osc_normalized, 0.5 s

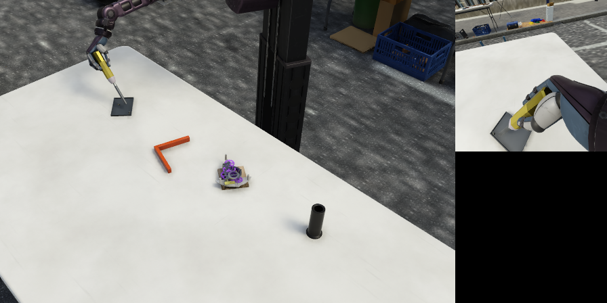R 592 -115 151, -17 68 -71, 96 -6 -29, 21, tips 13 13 104, 20 45 105, 4 47 105, -8 36 47, -18 35 42. Base. Camera 694 1565 1164, -25 -70 -66, -94 34 1

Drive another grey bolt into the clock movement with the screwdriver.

[0.114, 0.173, 0.129, -0.174, -0.266, 0.432, 0.86, 0.000, 0.000, 0.000, 0.000, 0.000, 0.000, 0.000, 0.000, 0.000, 0.000, 0.000, 0.000, 0.000, 0.000, 0.000, 0.000, 0.000, 0.000]
